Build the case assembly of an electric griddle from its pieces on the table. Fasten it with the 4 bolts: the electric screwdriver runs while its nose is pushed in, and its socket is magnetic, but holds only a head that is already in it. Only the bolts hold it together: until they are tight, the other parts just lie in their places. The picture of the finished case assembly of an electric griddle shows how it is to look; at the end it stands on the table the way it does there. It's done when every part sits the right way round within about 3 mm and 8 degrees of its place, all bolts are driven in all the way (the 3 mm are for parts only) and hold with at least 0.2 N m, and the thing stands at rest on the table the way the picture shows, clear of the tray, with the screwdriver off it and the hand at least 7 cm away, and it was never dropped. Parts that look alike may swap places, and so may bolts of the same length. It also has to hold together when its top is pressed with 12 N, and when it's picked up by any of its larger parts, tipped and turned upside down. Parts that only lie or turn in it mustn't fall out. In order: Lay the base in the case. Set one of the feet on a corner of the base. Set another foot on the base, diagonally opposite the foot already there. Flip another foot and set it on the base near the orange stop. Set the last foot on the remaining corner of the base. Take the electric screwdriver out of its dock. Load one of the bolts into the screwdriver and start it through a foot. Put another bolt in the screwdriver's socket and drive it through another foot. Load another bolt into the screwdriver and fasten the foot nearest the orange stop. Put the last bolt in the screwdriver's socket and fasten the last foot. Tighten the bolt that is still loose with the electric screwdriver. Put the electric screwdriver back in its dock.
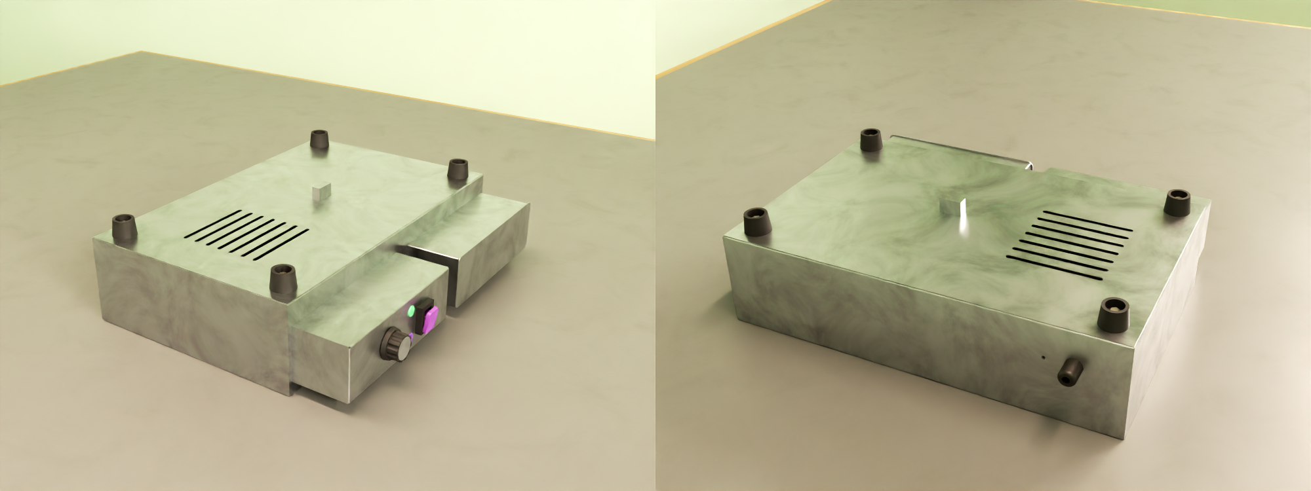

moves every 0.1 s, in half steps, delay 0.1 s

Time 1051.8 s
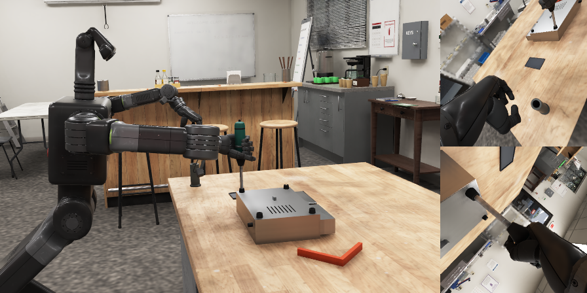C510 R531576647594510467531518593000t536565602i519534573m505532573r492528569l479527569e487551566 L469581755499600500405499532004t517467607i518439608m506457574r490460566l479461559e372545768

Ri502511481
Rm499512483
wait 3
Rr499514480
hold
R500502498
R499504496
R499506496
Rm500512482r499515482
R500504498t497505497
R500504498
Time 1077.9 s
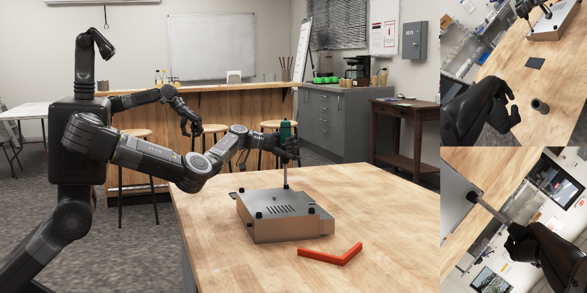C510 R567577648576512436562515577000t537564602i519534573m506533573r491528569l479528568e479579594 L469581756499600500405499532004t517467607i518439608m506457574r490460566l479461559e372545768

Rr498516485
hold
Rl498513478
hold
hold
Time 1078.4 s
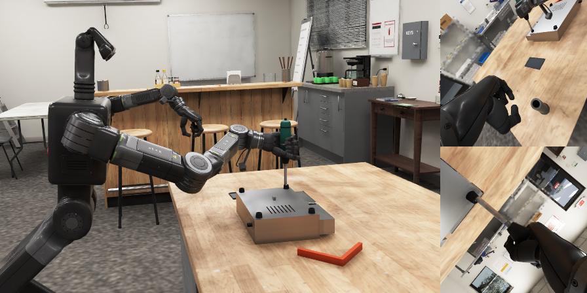C510 R567577648576512436562515577000t537564602i519534573m506533573r491528569l479527568e479579594 L469581756499600500405499532004t517467607i518439608m506457574r490460566l479461559e372545768

Rr499516485
hold
hold
hold
hold
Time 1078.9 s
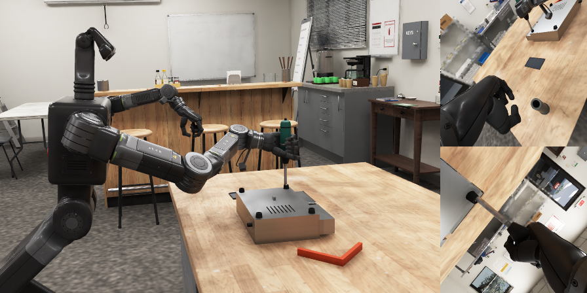C510 R567577648576512436562515577000t537564602i519534573m506533573r492528569l479527568e479579594 L469581756499600500405499532004t517467607i518439608m506457574r490460566l479461559e372545768

Rl499513478
hold
hold
hold
Rr498515485
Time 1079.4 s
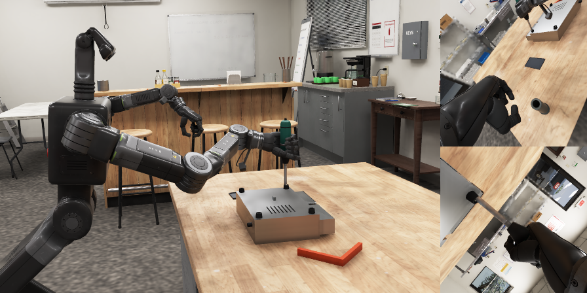C510 R567577648576512436562515577000t537564602i519534573m506533573r492528569l479528568e479579594 L469581756499600500405499532004t517467607i518439608m506457574r490460566l479461559e372545768

hold
Rl498513478
Rm499512483
hold
hold
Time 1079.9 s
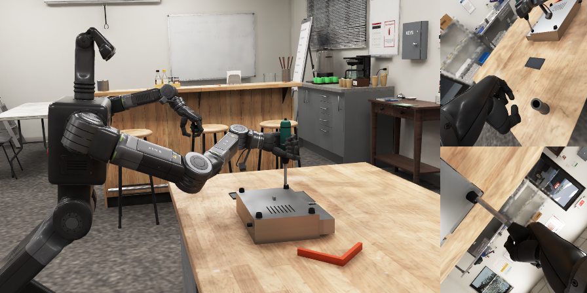C510 R567577648576512436562515577000t537564602i519534573m505533573r491528569l479527568e479579594 L469581756499600500405499532004t517467607i518439608m506457574r490460566l479461559e372545768

hold
hold
Rm500512482
hold
hold
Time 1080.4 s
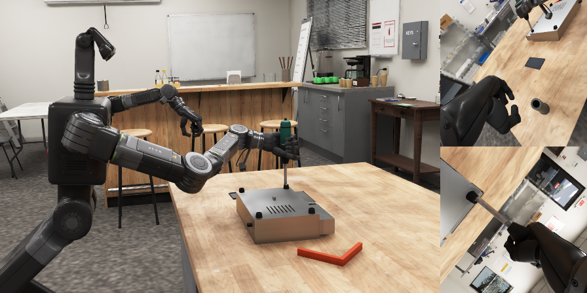C510 R567577648576512436562515577000t537564602i519534573m505533573r491528569l479527568e479579594 L469581756499600500405499532004t517467607i518439608m506457574r490460566l479461559e372545768

Rm501512483
hold
Re440576562
Rr498515485
Rl499513478
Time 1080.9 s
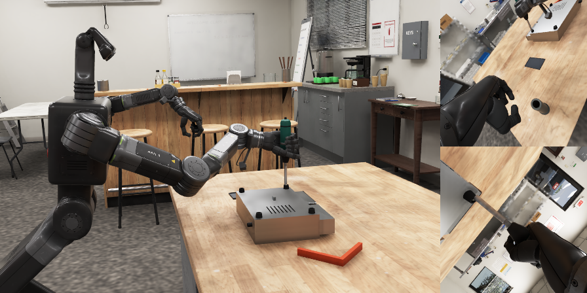C510 R567577648576513436562515577000t537564602i519534573m506533573r491528569l479527568e473587601 L469581756499600500405499532004t517467607i518439608m506457574r490460566l479461559e372545768

hold
R499506494
hold
R499508494i503510481
hold
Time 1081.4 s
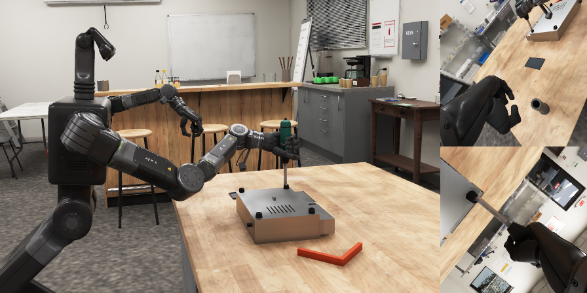C510 R567577648576512436562515577000t537564602i520534573m506533573r491528569l479528568e472588602 L469581755499600500405499532004t517467607i518439608m506457574r490460566l479461559e372545768

hold
Rm500512483
R499510496l498513478
hold
R499508496
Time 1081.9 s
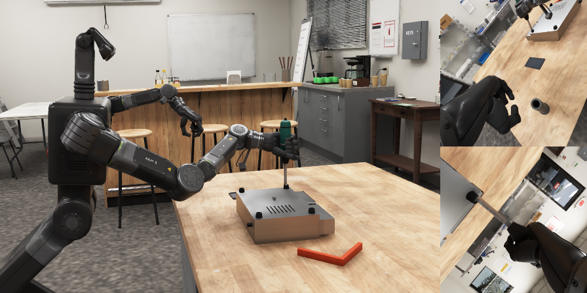C510 R567577648576512436562515577000t537564602i520534573m506533573r491528569l479527568e472588602 L469581756499600500405500532004t517467607i518439608m506457574r490460566l479461559e372545768

R499508494
hold
hold
hold
hold
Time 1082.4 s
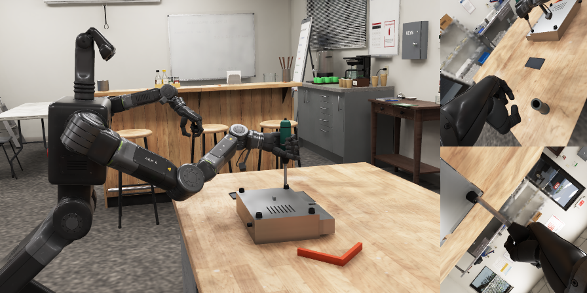C510 R567577648576512436562515577000t537564602i520534573m506533573r491528569l479527568e472588602 L469581755499600500405499532004t517467607i518439608m506457574r490460566l479461559e372545768

hold
hold
Ri502510481
Re486512513
hold
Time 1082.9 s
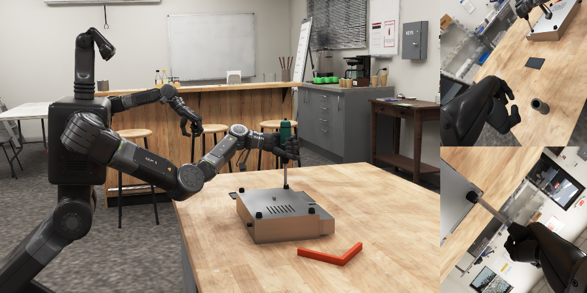C510 R567577648576512436562515577000t537564602i520534573m506533573r491528569l479527568e471589603 L469581755499600500405499532004t517467607i518439608m506457574r490460566l479461559e372545768

hold
hold
hold
Rm499512483
hold
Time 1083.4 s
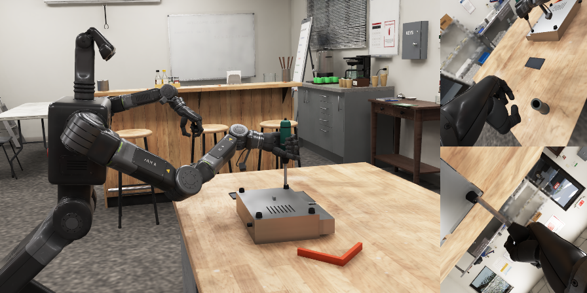C510 R567577648576512436562515577000t537564602i519534573m505533573r491528569l479527568e470590604 L469581755499600500405499532004t517467607i518439608m506457574r490460566l479461559e372545768

hold
hold
hold
R499510494m500512482
hold
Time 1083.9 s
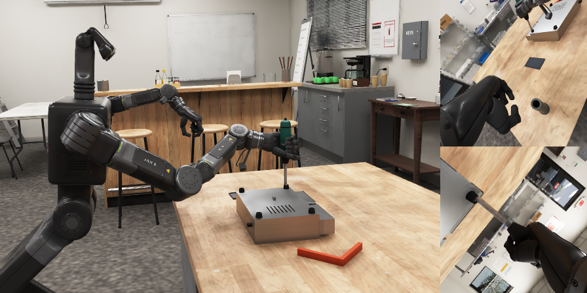C510 R567577648576512436562515577000t537564602i519534573m505533573r491528569l479527568e470590604 L469581756499600500405499532004t517467607i518439608m506457574r490460566l479461559e372545768

hold
Rl499513478
Rm501512483
hold
hold
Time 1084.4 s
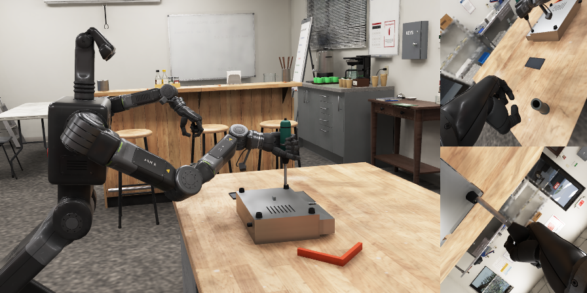C510 R567577648576512436562515577000t537564602i519534573m506533573r491528569l479528568e470590604 L469581756499600500405500532004t517467607i518439608m506457574r490460566l479461559e372545768

hold
hold
hold
hold
Rm500512483e490510508
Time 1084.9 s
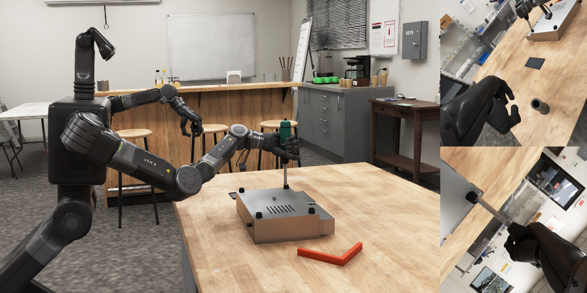C510 R567577648576512436562515577000t537564602i520534573m506533573r491528569l479527568e470590604 L469581756499600500405499532004t517467607i518439608m506457574r490460566l479461559e372545768

hold
hold
hold
hold
hold
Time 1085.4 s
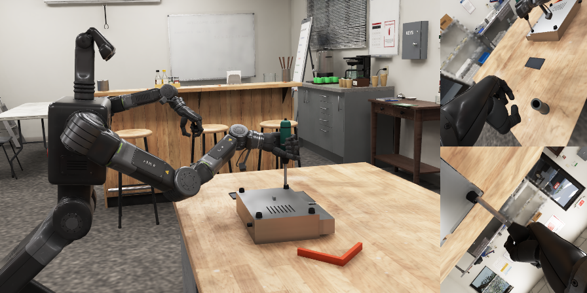C510 R567577648576512436562515577000t537564603i520534573m506533573r491528569l479528568e469591605 L469581755499600500405500532004t517467607i518439608m506457574r490460566l479461559e372545768

hold
R499508496
Rr498516486
hold
hold
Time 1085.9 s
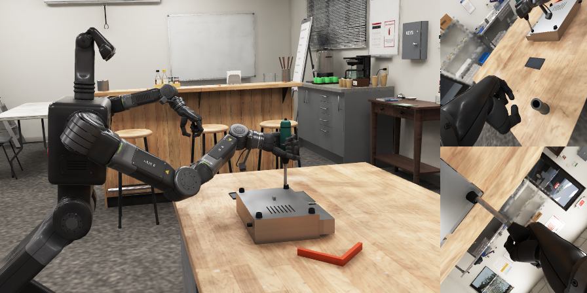C510 R567577648576512436562515577000t537564603i520534573m506533573r491529570l479527568e469590605 L469581755499600500405500532004t517467607i518439608m506457574r490460566l479461559e372545768

Rl498513479
Rr498515484
hold
Rr498514484
hold
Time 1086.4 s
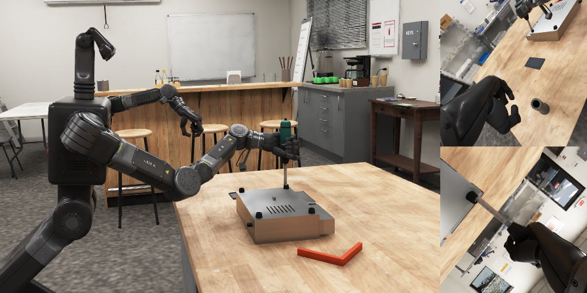C510 R567577648576512436562515577000t537564603i519534573m506533573r491529570l479527568e469590605 L469581756499600500405500532004t517467607i518439608m506457574r490460566l479461559e372545768

Rr498514483
hold
hold
hold
hold
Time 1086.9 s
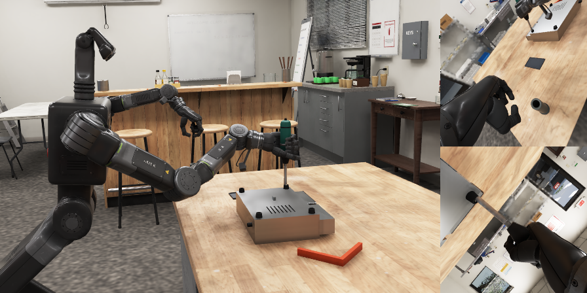C510 R567577648576512436562515577000t537564603i519534573m506533573r491529570l479527568e469590605 L469581756499600500405500532004t517467607i518439608m506457574r490460566l479461559e372545768

Rm499512483e491508508
Rr499514483
hold
Rm500512483
hold
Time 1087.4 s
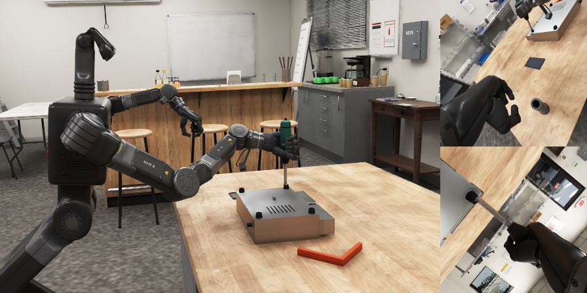C510 R567577648576512436562515577000t537564603i519534573m505533573r491529570l479527568e468591606 L469581756499600500405500532004t517467607i518439608m506457574r490460566l479461559e372545768

Rr498514482
hold
R499510494l499513478
hold
hold
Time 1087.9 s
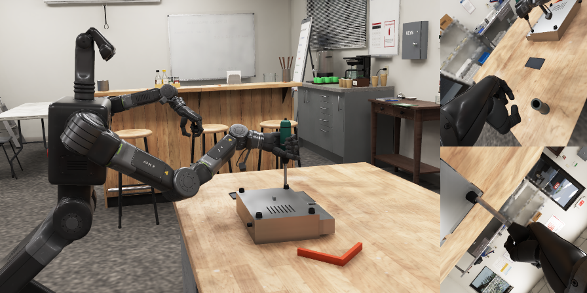C510 R567577648576512436562515577000t537564603i519534573m505533573r491528568l479528568e468591606 L469581756499600500405500532004t517467607i518439608m506457574r490460566l479461559e372545768

hold
hold
Rr499515484
hold
hold
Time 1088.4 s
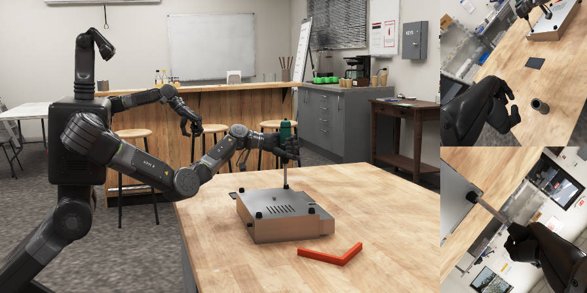C510 R567577648576512436562515577000t537563603i519534573m505533573r492528568l479528568e468591606 L469581755499600500405500532004t517467607i518439608m506457574r490460566l479461559e372545768

Rm501512483
hold
Rt497503499r498515485
Rt497503498
Rt496504498m500512483
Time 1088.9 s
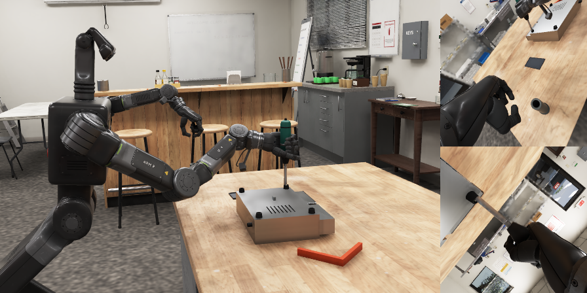C510 R567577648576512436562515577000t537564603i519534573m506533573r492528568l479528568e468591606 L469581756499600500405500532004t517467607i518439608m506457574r490460566l479461559e372545768

Rt497502499
Rt498502499e491506506
hold
hold
hold
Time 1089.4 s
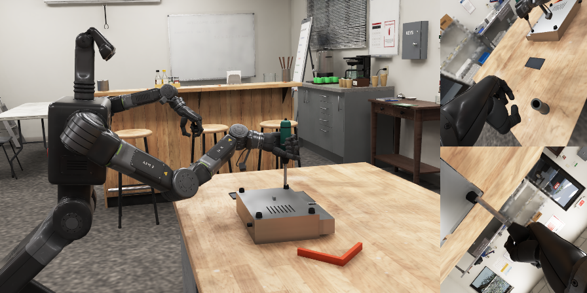C510 R567577648576512436562515577000t537564602i519534573m506533573r492528568l479528568e467592607 L469581756499600500405500532004t517467607i518439608m506457574r490460566l479461559e372545768

hold
hold
hold
Rr498516485
hold
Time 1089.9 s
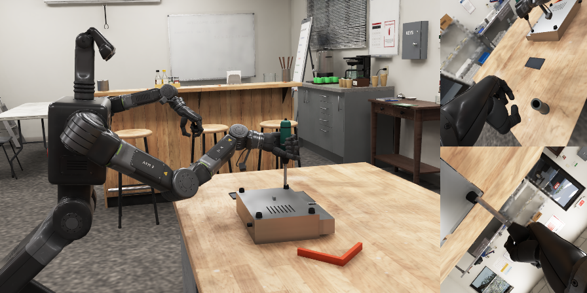C510 R567577648576512436562515577000t537564602i519534573m506533573r491528568l479528568e467592607 L469581756499600500405500532004t517467607i518439608m506457574r490460566l479461559e372545768

hold
Rl498513478
hold
hold
hold
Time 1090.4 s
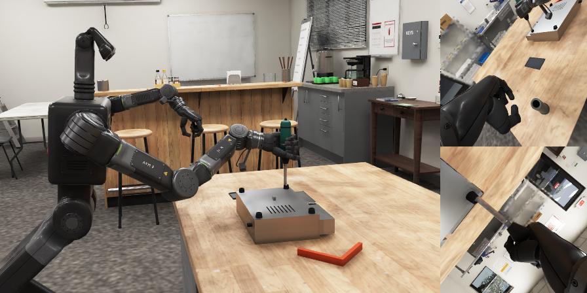C510 R567577648576512436562515577000t537564602i519534573m506533573r491528569l479527568e467592607 L469581755499600500405500532004t517467607i518439608m506457574r490460566l479461559e372545768

hold
Rr498516486
Rm499512483
hold
hold
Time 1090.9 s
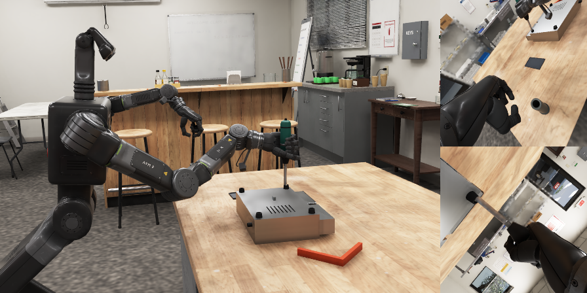C510 R567577648576512436562515577000t537564602i519534573m505533573r491529570l479527568e467592607 L469581756499600500405500532004t517467607i518439608m506457574r490460566l479461559e372545768

hold
Rr498514484
Rm500512483
hold
Rr498514483
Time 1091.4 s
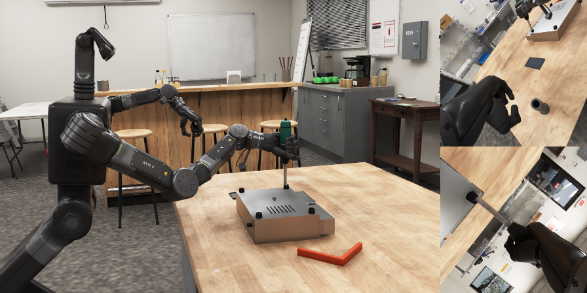C510 R567577648576512436562515577000t537564602i519534573m505533573r491529570l479527568e467592607 L469581756499600500405500532004t517467607i518439608m506457574r490460566l479461559e372545768

hold
hold
Ri502511481r499514483
hold
Rm501512484l499513478
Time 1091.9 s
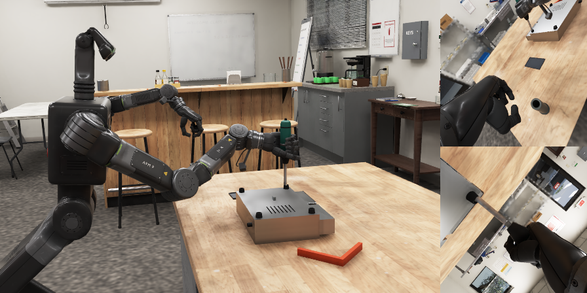C510 R567577648576512436562515577000t537564602i519534573m505533573r491529570l479527568e467592607 L469581756499600500405500532004t517467607i518439608m506457574r490460566l479461559e372545768

hold
Rt497503499
hold
hold
Rt496504499
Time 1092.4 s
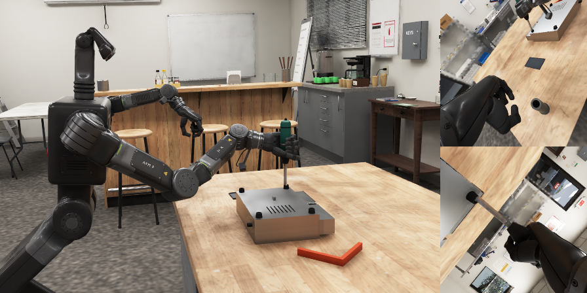C510 R567577648576512436562515577000t536564602i519534573m506533573r491529570l479527568e467592607 L469581756499600500405500532004t517467607i518439608m506457574r490460566l479461559e372545768

Rt496504498
Rr499514482
Rt496505497m500512483
hold
hold
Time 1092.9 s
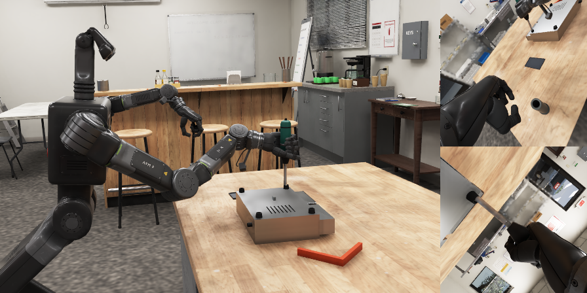C510 R567577648576512436562515577000t535564602i519534573m506533573r492528568l479528568e467592607 L469581755499600500405500532004t517467607i518439608m506457574r490460566l479461559e372545768

Rr498515484
Rt496505497
Rt496506497
hold
hold
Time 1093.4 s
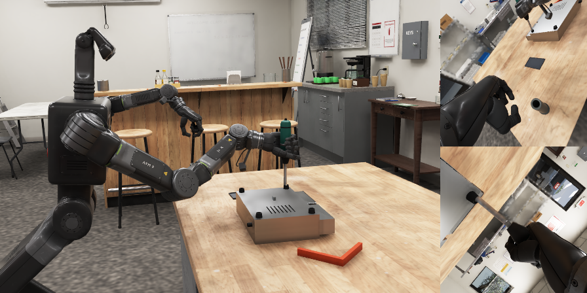C510 R567578648576512436562515577000t535564602i519534573m506533573r492528568l479528568e467592607 L469581756499600500405500532004t517467607i518439608m506457574r490460566l479461559e372545768

hold
Rm499512484
Rr498515485
Rt496506496
R499506496i503510481
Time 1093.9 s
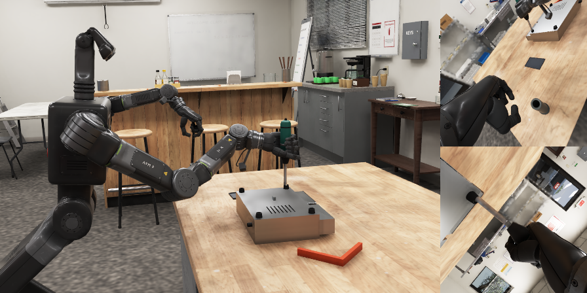C510 R567578648576512436562515577000t535565602i519534573m505533573r491528568l479528568e467592607 L469581756499600500405500532004t517467607i518439608m506457574r490460566l479461559e372545768

Rt496507496e506498491
R497502497m500512483
R497500495t496506497e509496486
R497496497
R497496497e512492487
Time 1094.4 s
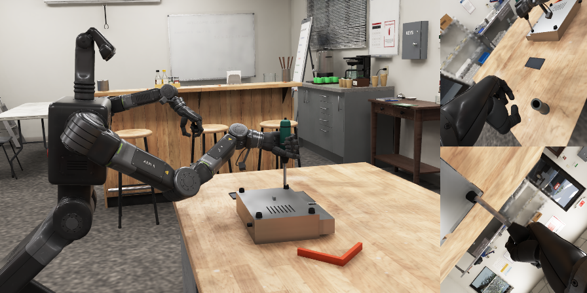C510 R567577648576512436562516577000t535565602i519534573m505533573r491528568l479528568e469590605 L469581755499600500405499532004t517467607i518439608m506457574r490460566l479461559e372545768

R498496498
R498494498m501512483e510490490
Rt497507496
Rr498516485
hold
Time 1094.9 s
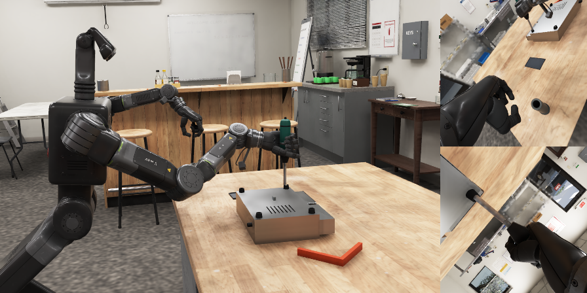C510 R566576648576511436562517577000t536565601i520534573m506533573r491528568l479528568e471589603 L469581756499600500405499532004t517467607i518439608m506457574r490460566l479461559e372545768

Ri504510480
Rt497507495m500512483
hold
Rt498502499r498516486
Rt499501500l498513478
Rt499501500
hold
Ri503510481
hold
hold
Ri502510481m499512483
hold
hold
hold
Rm500512483
Rt497503498
Rt497504498
Rt496504498r497515485
Rt496504498
hold
Rt498502499l499513478
hold
Rr498515485
hold
Ri502511481
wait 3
Rt498503499
Rr499516485l498513478
Rt497504499
hold
Rt496505498
Rt496505497
Rm501512483
Rt496506497
Rt496506497
Rm500512483
Rt496506496r498515485
Rl499513478
hold
Rt496506496
Rr497515485
Rt496507496
hold
hold
Rl498513478
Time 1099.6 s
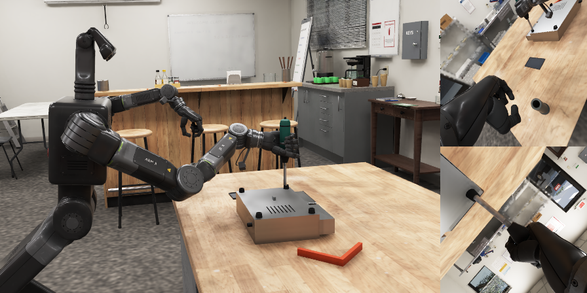C510 R566576648576511436562517577000t535565602i519534573m506533573r491529570l479527568e471589603 L469581756499600500405499532004t517467607i518439608m506457574r490460566l479461559e372545768

hold
Rr498516486
Rm500512483
Ri503510480
Rt497507496
hold
Rr499515484
hold
Rt497508495
hold
Rt498508495r498514483
Rl499513478
Rm499512483
hold
hold
hold
Rm500512483r498514483
hold
hold
Rt498507495l498513478
Rr499514482
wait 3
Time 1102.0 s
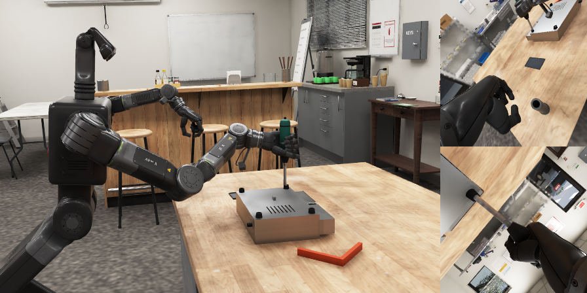C510 R566576648576511436562517577000t537565602i520534573m505533573r492528568l479528568e471589603 L469581756499600500405499532004t517467607i518439608m506457574r490460566l479461559e372545768

Rr498515484
Rt497506496
Rm500512483
hold
Rt498506497
Rr498515485
hold
Rl499513478
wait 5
Rt497506497
R500492498e506492499
R500490498
R503490495r497516486l498513478e513484493
R505494495t497506496
R505496495e512484491
R502498498
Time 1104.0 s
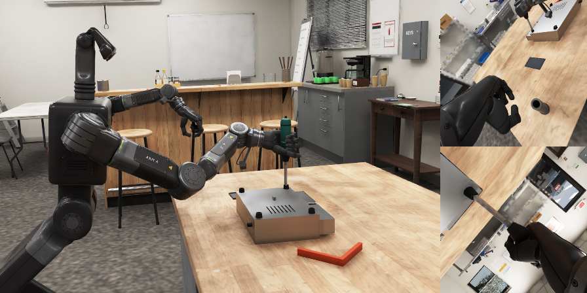C510 R567575648576510436562517577000t537565602i520534573m505533573r491528569l479528568e473586601 L469581755499600500405499532004t517467607i518439608m506457574r490460566l479461559e372545768

R500498498t497506496
Rl499513478
Rr498515485
hold
Rl498513478
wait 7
Rr499516485
Rt497505497
hold
hold
hold
hold
Rr498515485
hold
Rl499513478
Rt497506498
Rr497516486
hold
Rm501512483
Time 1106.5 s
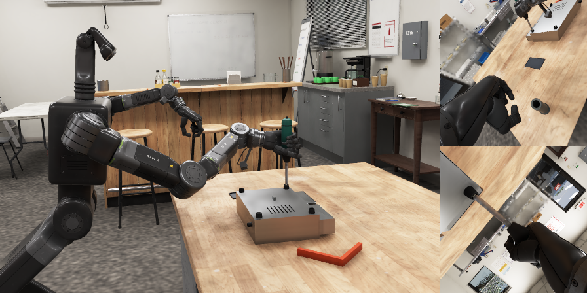C510 R568576648576510436562517577000t537565603i520534573m505533573r491528569l479528568e474586601 L469581756499600500405499532004t517467607i518439608m506457574r490460566l479461559e372545768

Rt497506496
Rt497507495
Rm500512483r498515484
hold
hold
Rl498513478
Rr498514483
Ri502511481
hold
Rt498506495r499514483
hold
Rm499512483
hold
Rt497505497
Rt497505498
hold
hold
Rr498515484
Rm500512483
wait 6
Rt498505498
hold
hold
Rr498515485e505492497
